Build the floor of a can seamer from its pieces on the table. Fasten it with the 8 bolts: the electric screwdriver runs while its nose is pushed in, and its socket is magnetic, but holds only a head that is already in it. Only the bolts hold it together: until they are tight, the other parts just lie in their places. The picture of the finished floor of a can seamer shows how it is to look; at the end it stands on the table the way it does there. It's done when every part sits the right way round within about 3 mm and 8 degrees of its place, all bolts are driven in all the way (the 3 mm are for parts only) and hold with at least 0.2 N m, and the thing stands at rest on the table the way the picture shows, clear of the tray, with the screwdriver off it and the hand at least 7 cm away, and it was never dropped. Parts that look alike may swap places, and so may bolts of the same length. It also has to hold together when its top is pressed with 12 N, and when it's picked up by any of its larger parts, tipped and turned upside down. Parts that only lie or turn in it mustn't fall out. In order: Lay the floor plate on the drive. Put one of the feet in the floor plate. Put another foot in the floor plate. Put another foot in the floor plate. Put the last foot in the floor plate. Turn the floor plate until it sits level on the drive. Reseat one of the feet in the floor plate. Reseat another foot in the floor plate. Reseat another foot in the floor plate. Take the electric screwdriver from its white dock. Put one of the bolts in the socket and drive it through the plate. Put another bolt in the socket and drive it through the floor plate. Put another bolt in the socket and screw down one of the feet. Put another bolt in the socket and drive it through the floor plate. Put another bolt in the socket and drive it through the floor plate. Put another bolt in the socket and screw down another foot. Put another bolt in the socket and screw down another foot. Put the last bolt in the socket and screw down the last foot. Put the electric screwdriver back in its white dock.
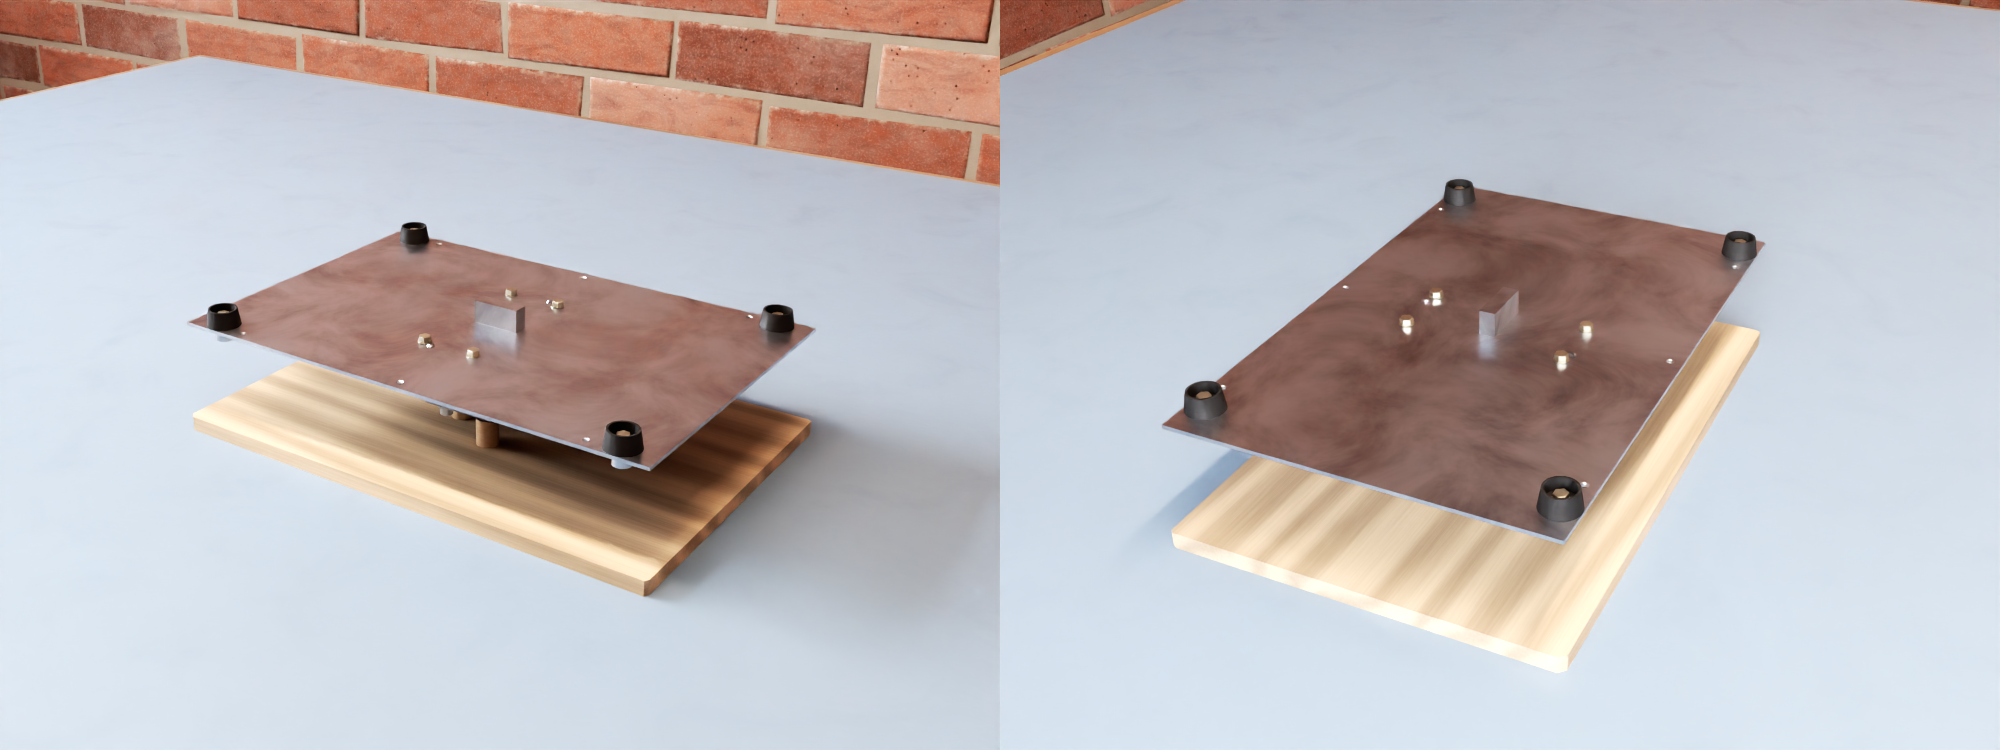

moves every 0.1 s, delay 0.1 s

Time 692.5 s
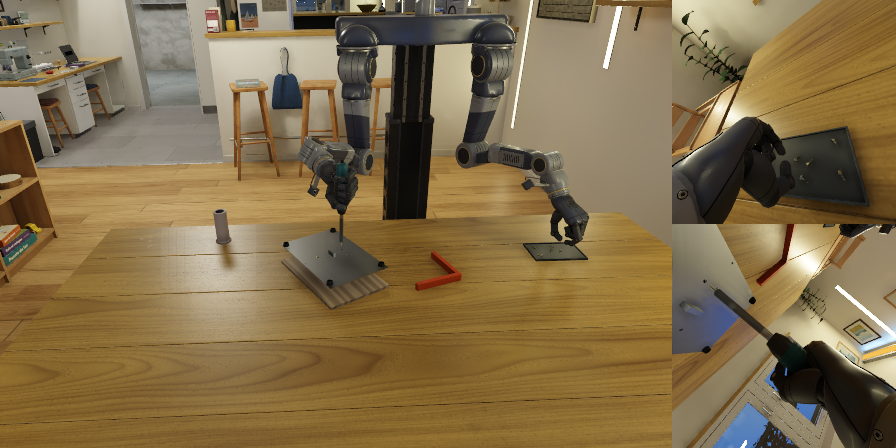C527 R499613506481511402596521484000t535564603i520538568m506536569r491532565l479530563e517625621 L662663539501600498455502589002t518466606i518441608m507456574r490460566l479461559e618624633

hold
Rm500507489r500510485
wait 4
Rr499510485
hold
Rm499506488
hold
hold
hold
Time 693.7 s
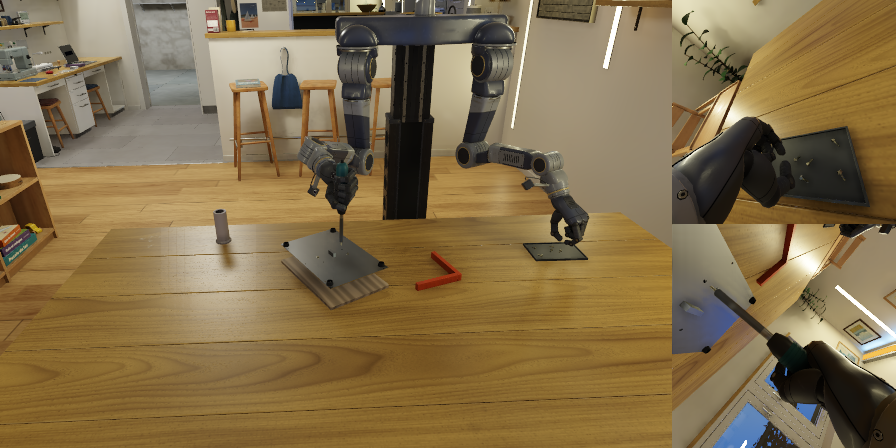C527 R499613506481511402596521484000t535564603i520538568m505536569r491532565l479530563e517625621 L662663539501600498455502589002t518466606i518441608m507456574r490460566l479461559e618624633

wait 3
Rr498510485
hold
Rm500507489
hold
hold
Rr499510485
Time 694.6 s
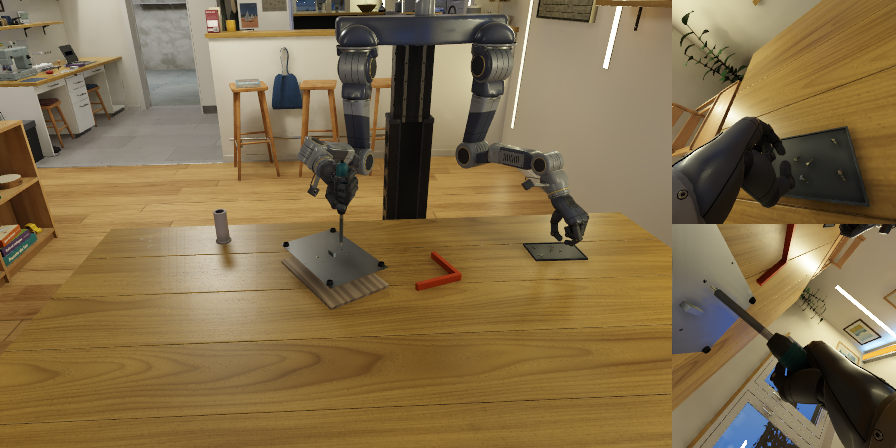C527 R499613506481511402596521484000t535564603i520538568m505536569r490532565l479530563e517625621 L662663539501600498455502589002t518466606i518441608m507456574r490460566l479461559e618624633

hold
hold
Rm501506488
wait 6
Rm500507489r500510485
hold
hold
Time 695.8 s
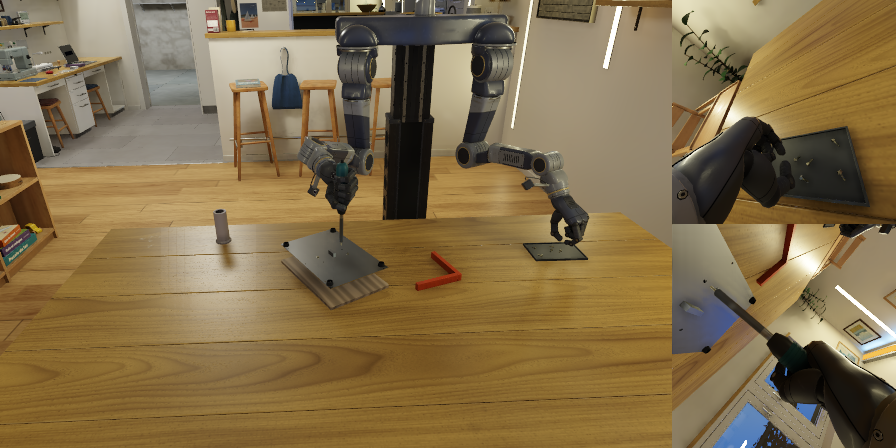C527 R499613506481511402596521484000t535564603i520538568m506536569r491532565l479530563e517625621 L662663539501600498455502589002t518466606i518441608m507456574r490460566l479461559e618624633

hold
Rr499510485
hold
Rm499507488
R506496497501498500500
R513494492501494500500
R523495485500489499500
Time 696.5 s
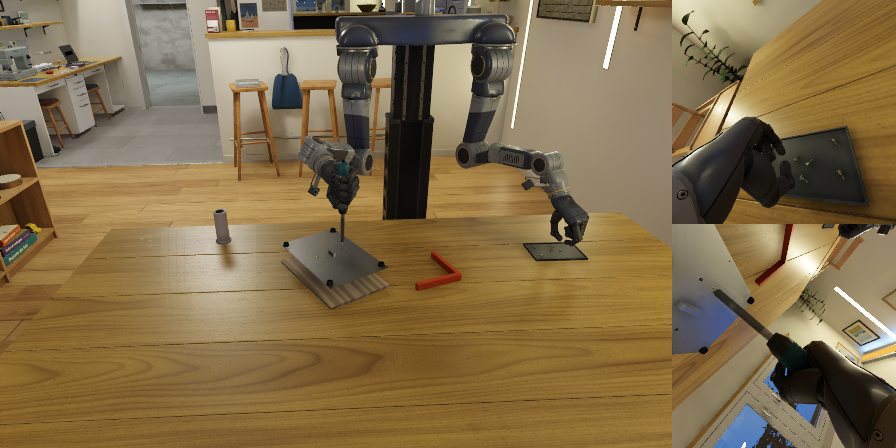C527 R502612504485512402597521488000t535564603i520538568m505536569r491532565l479530563e516625619 L662663539501600498455502589002t518466606i518441608m507456574r490460566l479461559e618624633

R531498480500486499500i501507489
R535499477500484500500
R536499477500483500500
R536498478500483499500
R535498478501484499500
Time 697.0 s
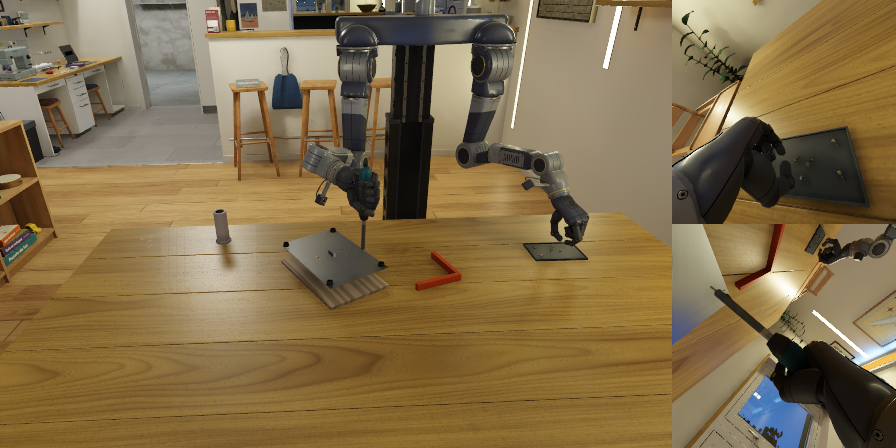C527 R521612491514511402597520516000t535564603i520538568m505536569r491532565l479530563e511623604 L662663539501600498455502589002t518466606i518441608m507456574r490460566l479461559e618624633

R529498482501486500500m500507488r498510485
R521498487500490500500
R512499493500494500500
Rr499510485
R501499501
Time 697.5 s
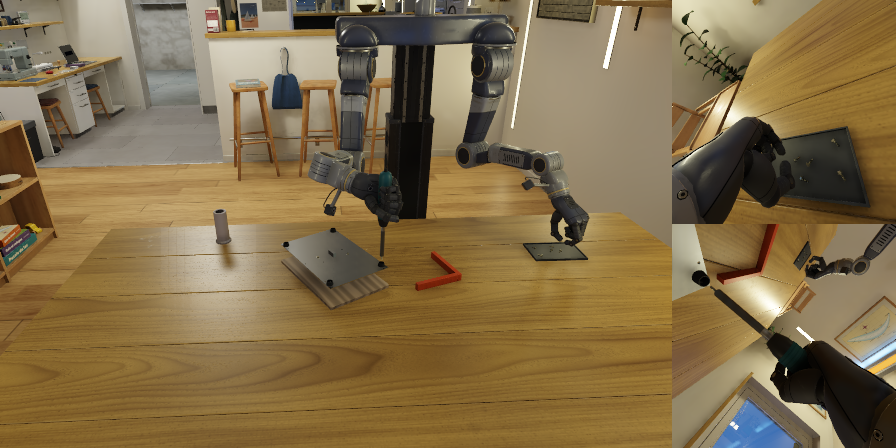C527 R532612484530511405593520532000t535564603i520538568m505536569r490532565l479530563e509619594 L662663539501600498455502589002t518466606i518441608m507456574r490460566l479461559e618624633

hold
Rm501507488
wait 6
Rm500506489
hold
hold
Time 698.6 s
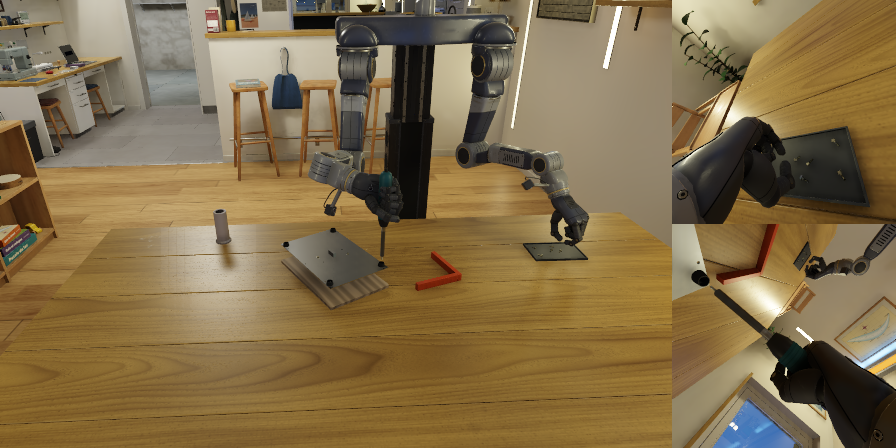C527 R532612484530511405593520532000t535564603i520538568m506536569r491532565l479530563e509619594 L662663539501600498455502589002t518466606i518441608m507456574r490460566l479461559e618624633

hold
hold
Rm499507488
Ri501506488
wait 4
Rr500510485
Rm500507488
hold
Rr499510485
hold
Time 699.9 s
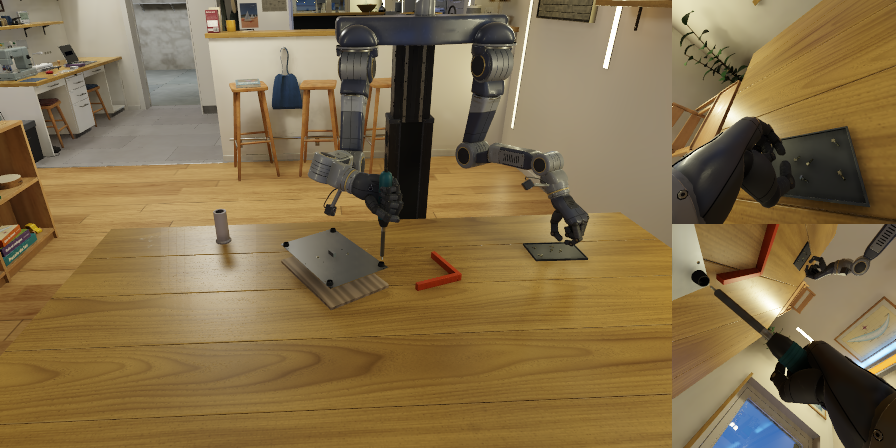C527 R532612484530511405593520532000t535564603i520538568m505536569r491532565l479530563e509619594 L662663539501600498455502589002t518466606i518441608m507456574r490460566l479461559e618624633

hold
hold
Rm501507489
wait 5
Rm500506488
hold
Rl499510484
Rm499507489
Rr498510485
Ri500507489
hold
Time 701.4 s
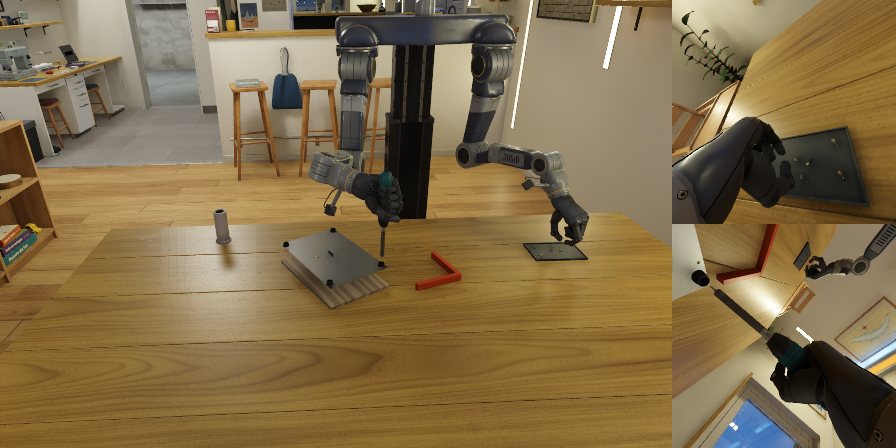C527 R532612484530511405593520532000t535564603i520538568m505536569r490532565l479530563e509619594 L662663539501600498455502589002t518466606i518441608m507456574r490460566l479461559e618624633

hold
Rr499510485
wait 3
Rm501506488
Ri501507489
hold
hold
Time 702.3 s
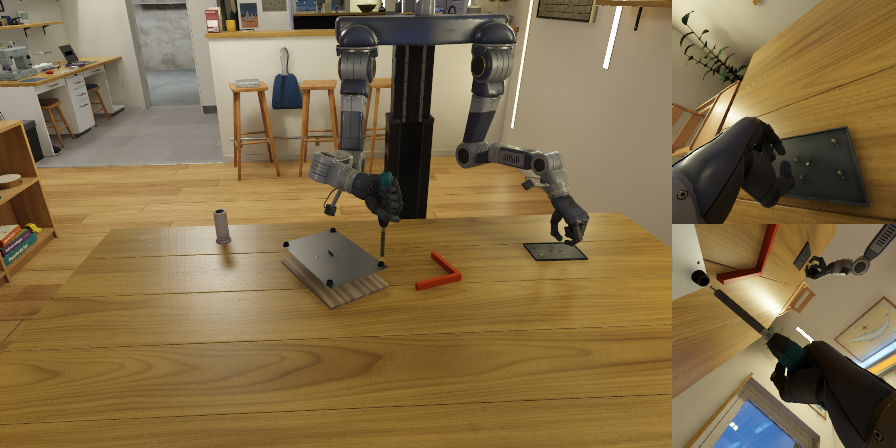C527 R532612484530511405593520532000t535564603i520538568m506536568r491532565l479530563e509619594 L662663539501600498455502589002t518466606i518441608m507456574r490460566l479461559e618624633

hold
hold
hold
Ri501506488m500507489r500510485
hold
hold
Rr499510485
Rl499511484
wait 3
Rm499507489
R499500501
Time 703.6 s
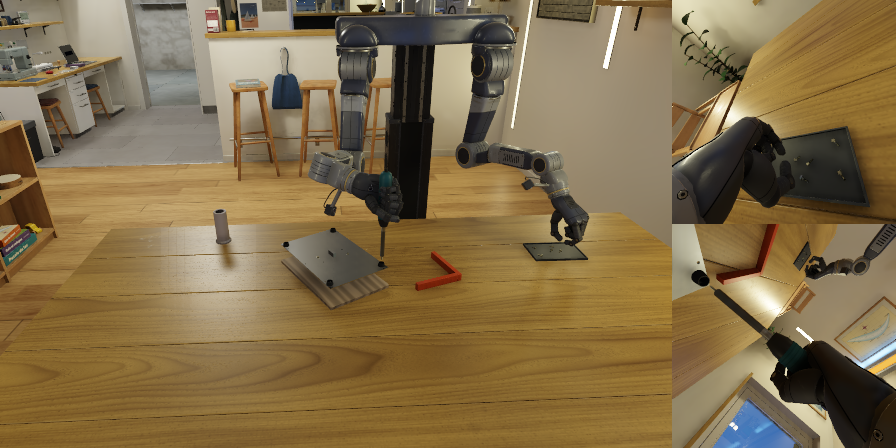C527 R532612484530511405593520532000t535564603i520538568m506536569r491532565l479530563e509619594 L662663539501600498455502589002t518466606i518441608m507456574r490460566l479461559e618624633

R499503501
R499506501
R500506502
R500505502
R500504501i501507489
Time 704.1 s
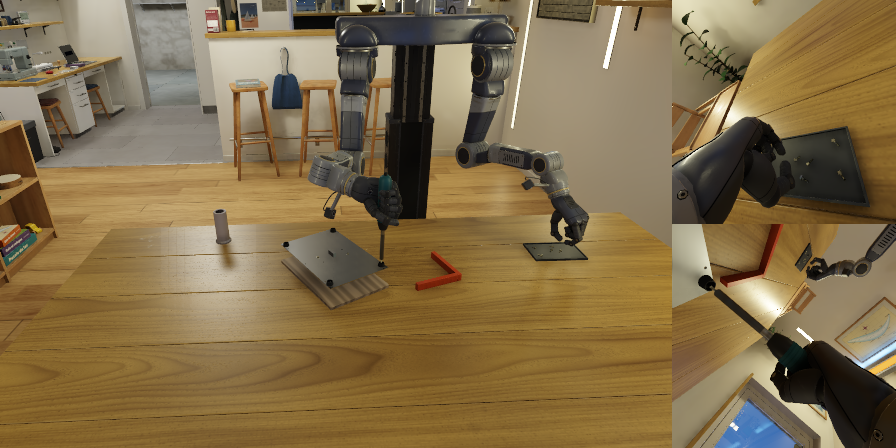C527 R532614484530511405593520532000t535564603i520538568m505536569r491532565l479530563e509620595 L662663539501600498455502589002t518466606i518441608m507456574r490460566l479461559e618624633

R500503501m500507489
R500501501l499511485
hold
Rr498510485
hold
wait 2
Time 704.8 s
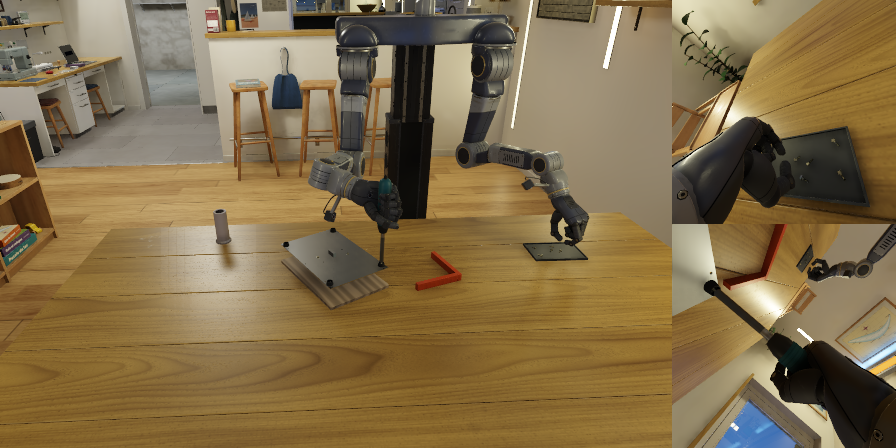C527 R532616484530511405593520532000t535564603i520538568m506536569r491532565l479530563e509620595 L662663539501600498455502589002t518466606i518441608m507456574r490460566l479461559e618624633

Rr499510485
Rm501507489
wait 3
R500500502
hold
R501501502r499510485
R501502501m500506488
Rl498510485
hold
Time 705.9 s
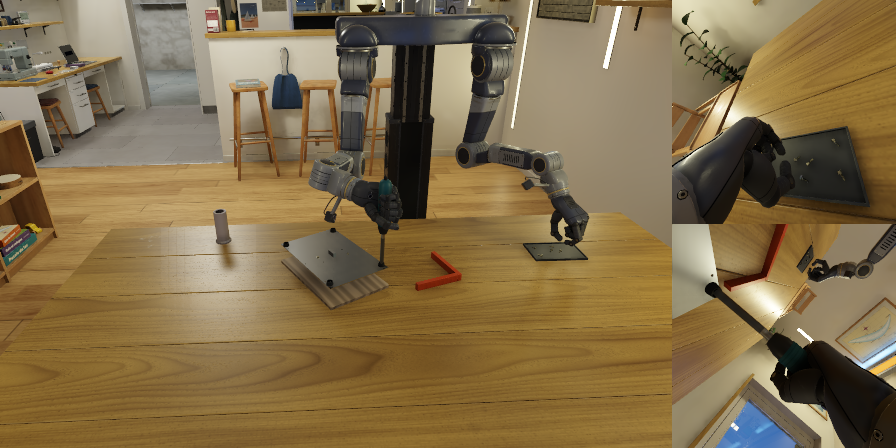C527 R532617485530511405593519531000t535564603i520538568m506536569r491532565l479530563e510620596 L662663539501600498455502589002t518466606i518441608m507456574r490460566l479461559e618624633

hold
Rm499507489l499511485
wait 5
Rm500507489
R499500502
R499502502
R499503502
R500504503m501506488
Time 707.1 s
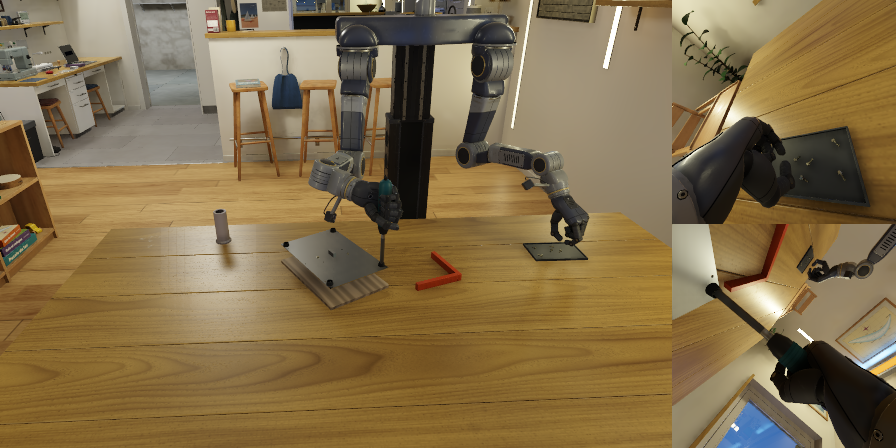C527 R532617485530511405593520532000t535564603i520538568m505536569r491532565l478530563e510620596 L662663539501600498455502589002t518466606i518441608m507456574r490460566l479461559e618624633

R500505503r500510485
hold
R499504502i501506488
hold
Rr499510485
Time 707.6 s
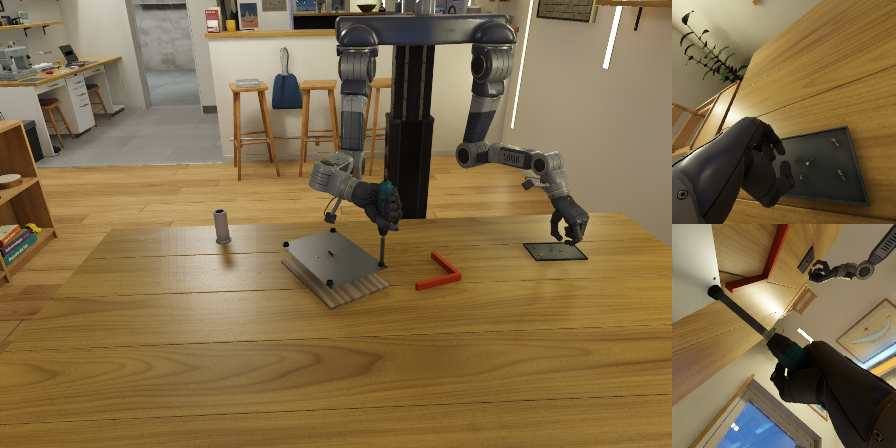C527 R532618485530511405593520532000t535564603i520538568m506536569r491532565l478530563e510620596 L662663539501600498455502589002t518466606i518441608m507456574r490460566l479461559e618624633

hold
L499499501
hold
R500502502
R500499501m500507489
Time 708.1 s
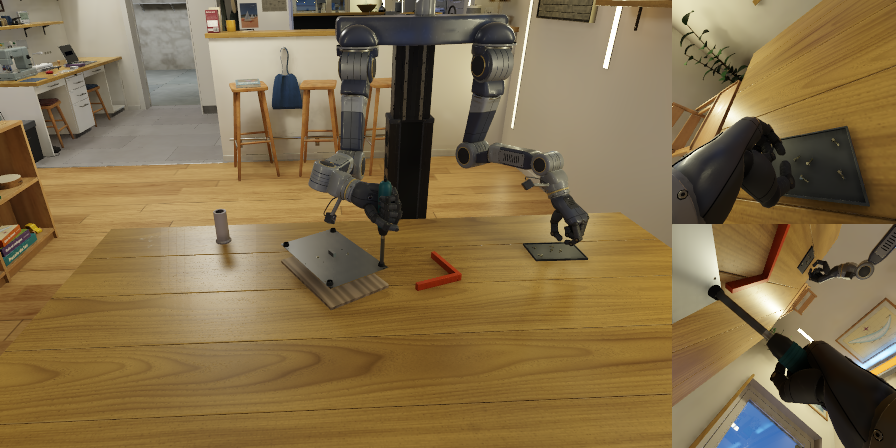C527 R532618485530511405593520532000t535564603i520538568m506536569r491532565l478530563e510620596 L662663539500600498455502589002t518466606i518441608m507456574r490460566l479461559e618624633

R500498500
Rl499511485
hold
hold
hold
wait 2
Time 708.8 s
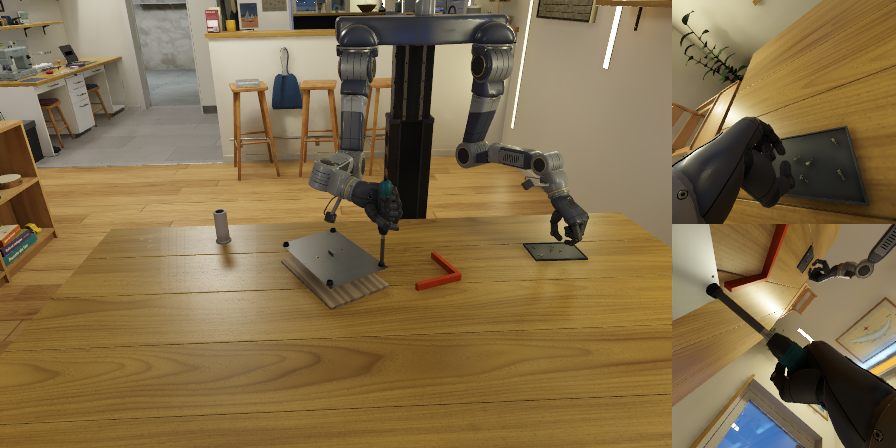C527 R532617484530511405593519532000t535564603i520538568m506536569r491532565l479530563e510620595 L662663539501600498455502589002t518466606i518441608m507456574r490460566l479461559e618624633

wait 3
Rm499507489
hold
R500501502
R499502503
R499503503
R499504503r499510485
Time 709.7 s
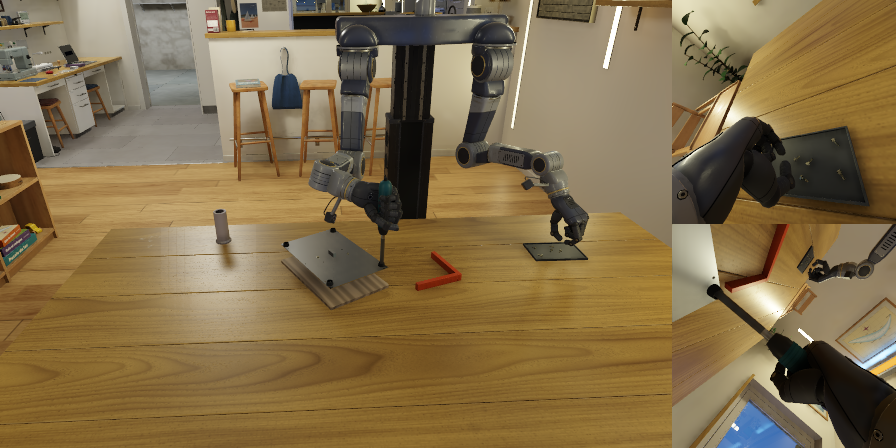C527 R532617485530511405593520532000t535564603i520538568m505536569r491532565l479530563e510620596 L662663539501600498455502589002t518466606i518441608m507456574r490460566l479461559e618624633

R499504503m500506488
R499504502l500511485
hold
hold
Rm501507488l499511485
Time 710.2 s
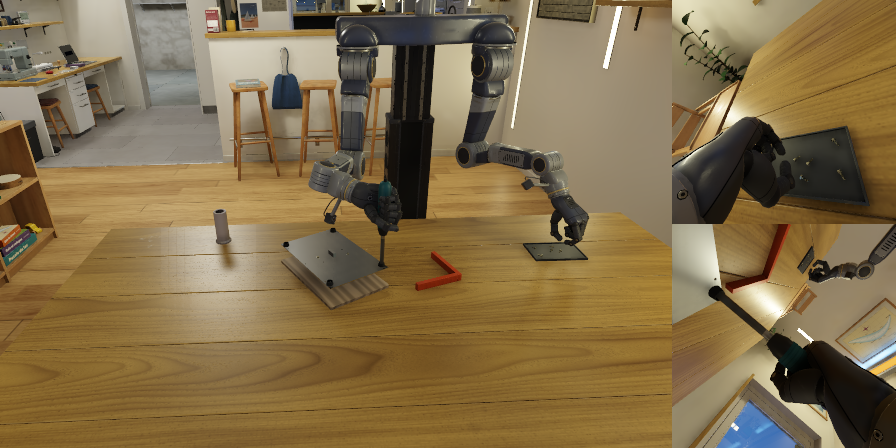C527 R532618485530511405593520531000t535564603i520538568m505536569r491532565l479530563e510620596 L662663539500600498455502589002t518466606i518441608m507456574r490460566l479461559e618624633

R500504502
hold
hold
hold
hold
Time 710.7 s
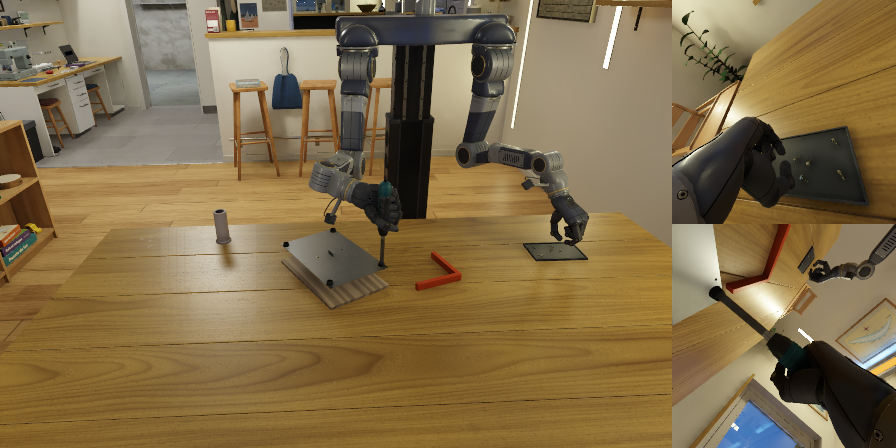C527 R532618485530511405593520531000t535564603i520538568m506536569r491532565l479530563e510620596 L662663539501600498455502589002t518466606i518441608m507456574r490460566l479461559e618624633

hold
hold
R499504502
hold
hold
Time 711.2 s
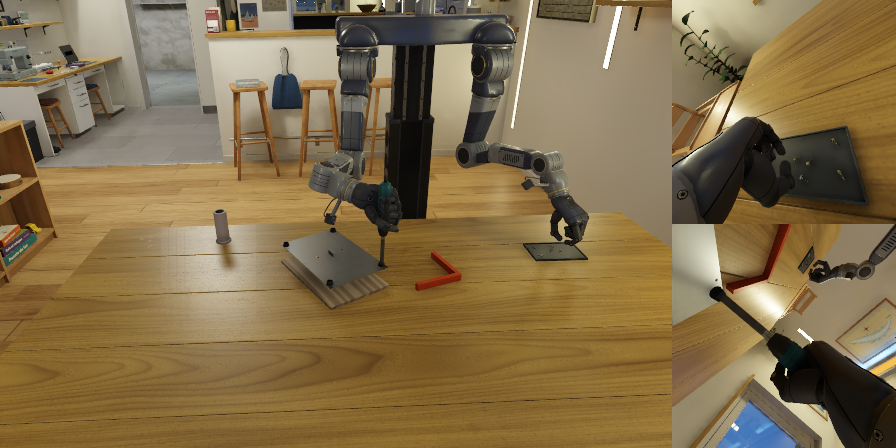C527 R532618485530511405593520532000t535564603i520538568m506536569r491532565l479530563e510620596 L662663539501600498455502589002t518466606i518441608m507456574r490460566l479461559e618624633

Rl498511485
hold
hold
Rm500506488
hold
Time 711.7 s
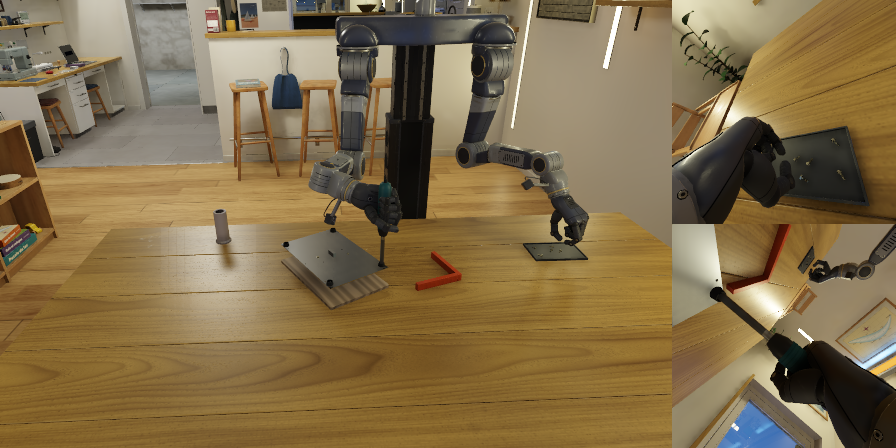C527 R532618485530511405593520531000t535564603i520538568m506536569r491532565l478530563e510620596 L662663539501600498455502589002t518466606i518441608m507456574r490460566l479461559e618624633

hold
hold
R499504503l499511485
hold
hold
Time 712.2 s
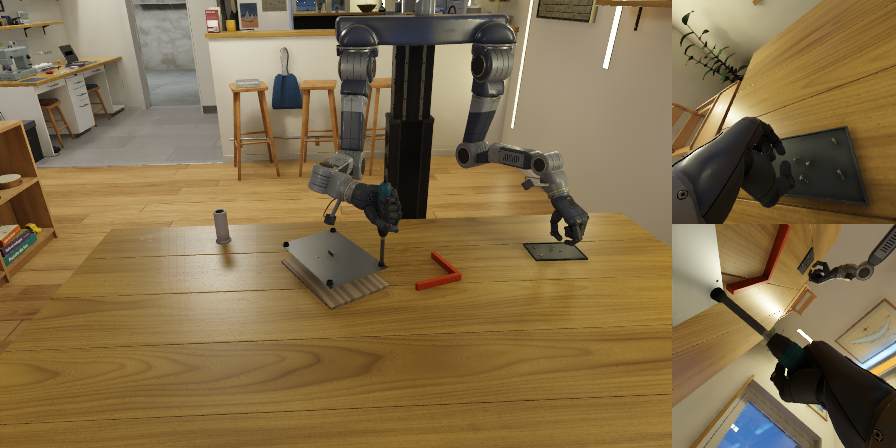C527 R532619485530511405593519532000t535564603i520538568m505536569r491532565l478530563e510620596 L662663539501600498455502589002t518466606i518441608m507456574r490460566l479461559e618624633

R500504502
hold
hold
hold
hold
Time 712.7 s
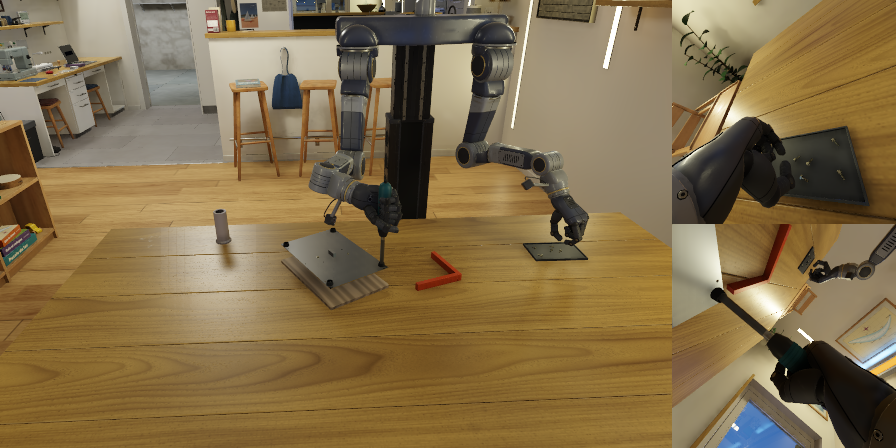C527 R532619485530511405593520532000t535564603i520538568m505536569r491532565l478530563e510620596 L662663539501600498455502589002t518466606i518441608m507456574r490460566l479461559e618624633

Rm500507489
R499504503
hold
hold
hold
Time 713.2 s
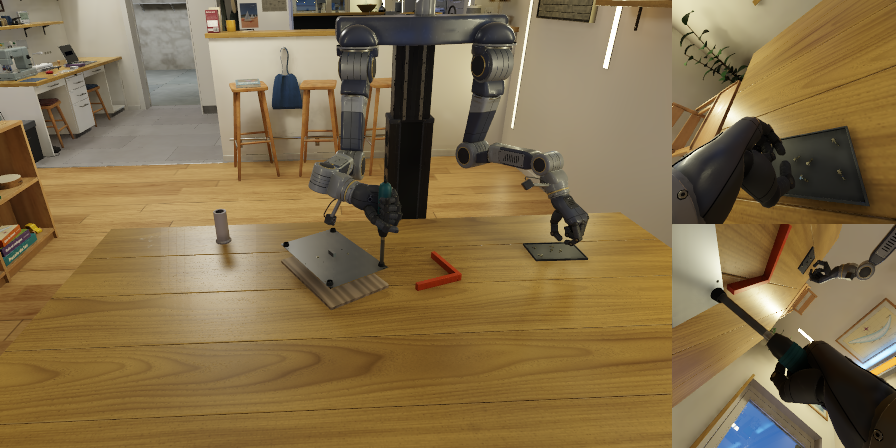C527 R532619485530511405593520531000t535564603i520538568m505536569r491532565l478530563e510620596 L662663539500600498455502589002t518466606i518441608m507456574r490460566l479461559e618624633

hold
hold
R500505502
hold
R500504503
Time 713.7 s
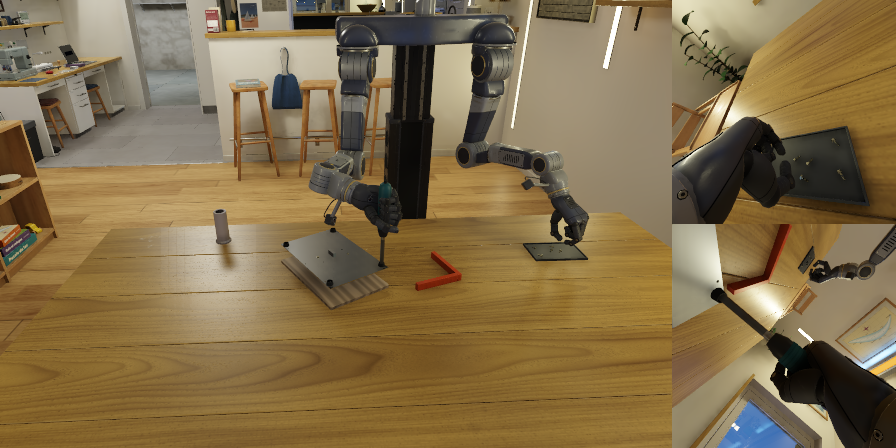C527 R532619485530511405593520531000t535564603i520538568m505536569r491532565l478530563e510620596 L662663539500600498455502589002t518466606i518441608m507456574r490460566l479461559e618624633

R500500502
R500497501
R500498501l500511484
R500499501
Rm500506488
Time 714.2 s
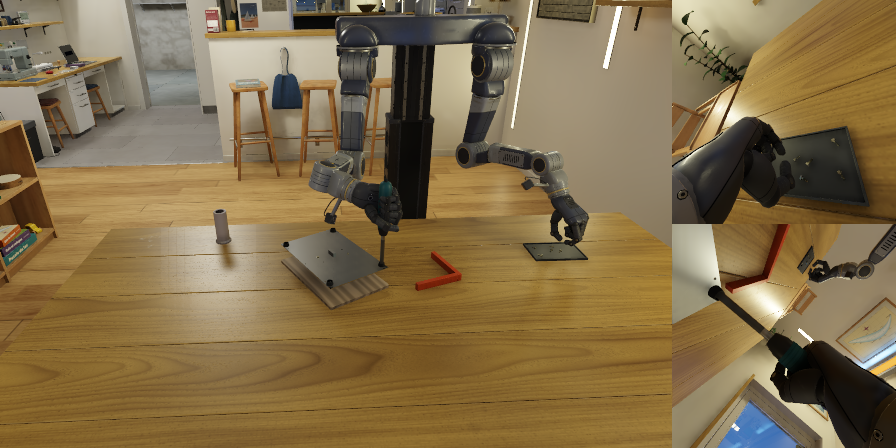C527 R532618485530511405593520532000t535564603i520538568m505536569r491532565l479530563e510620596 L662663539501600498455502589002t518466606i518441608m507456574r490460566l479461559e618624633

hold
hold
hold
Rl499510485
hold
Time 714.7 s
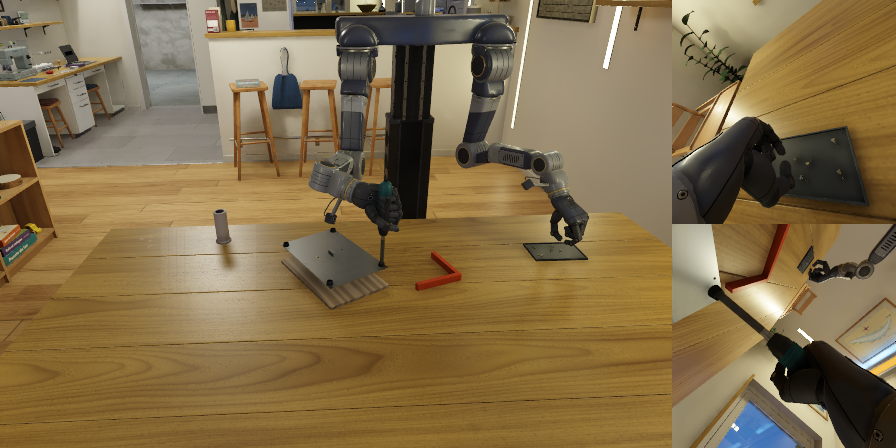C527 R532618485530511405593520532000t535564603i520538568m505536568r491532565l479530563e510620596 L662663539501600498455502589002t518466606i518441608m507456574r490460566l479461559e617624633

hold
hold
hold
hold
hold
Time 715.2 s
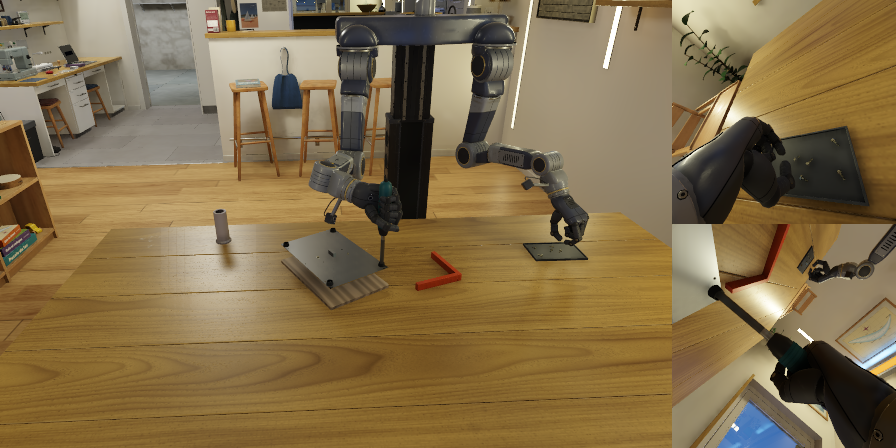C527 R532618485530511405593520532000t535564603i520538568m505536568r491532565l479530563e510620596 L662663539501600498455502589002t518466606i518441608m507456574r490460566l479461559e617624633

hold
hold
Rl499510485
hold
hold
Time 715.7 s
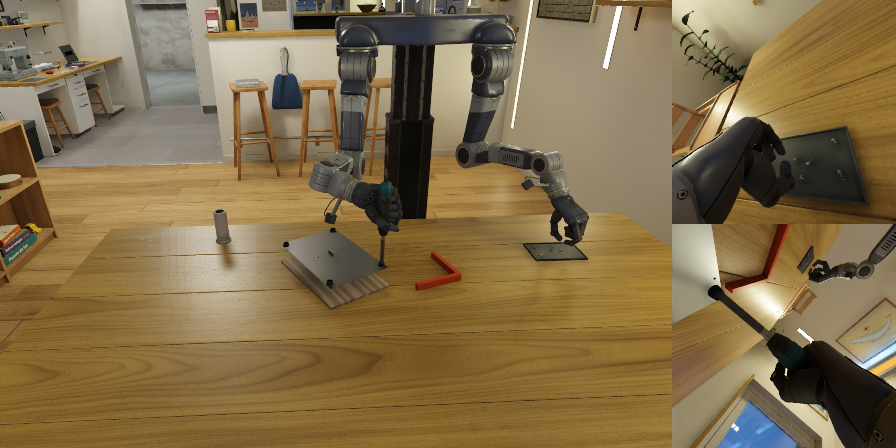C527 R532618485530511405593520532000t535564603i520538568m505536568r491532565l478530563e510620596 L662663539501600498455502589002t518466606i518441608m507456574r490460566l479461559e618624633

hold
hold
hold
hold
hold
